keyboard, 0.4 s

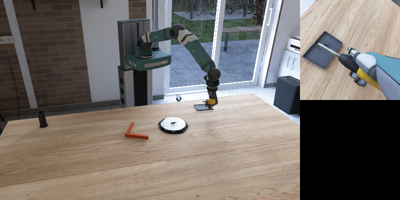R 332 745 1376, -61 79 4, 79 61 -3, 0, tips 63 97 79, 21 34 76, 5 31 71. Base. Camera 803, 0 45 90, 100 1 0

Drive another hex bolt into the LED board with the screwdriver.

> d6 f20 s1 i1 q3 j1
